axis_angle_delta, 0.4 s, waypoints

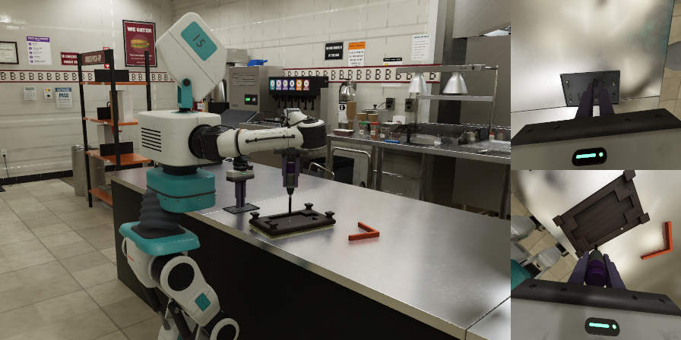R 403 -207 202, 0 0 -100, 71 -70 0, 33. L 425 165 29, 0 0 -100, -100 -6 0, 12. Base. Camera -669 -1424 588, 58 79 -20, 80 -60 0

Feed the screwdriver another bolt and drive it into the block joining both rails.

right position: 0.0 -0.1 -0.9; gripper: 0.0
left position: 0.0 0.1 -0.6
base: 0.0 0.0 0.0
